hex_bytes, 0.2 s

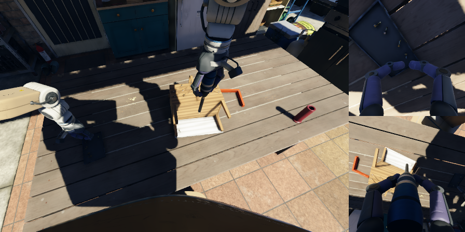R 100 339 334, 0 100 0, -87 0 -50, 22, tips 0 -21 145, 0 18 146. L -441 655 318, -3 100 -3, -99 -2 13, 7, tips 0 12 130, 0 -12 131. Base. Head 0 55. Camera 682, 0 82 57, 100 0 0

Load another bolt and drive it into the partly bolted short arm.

800800800800800800F0B8008008008008008008277F387A7A78DF8ACF0E800800800800800800800800800800800
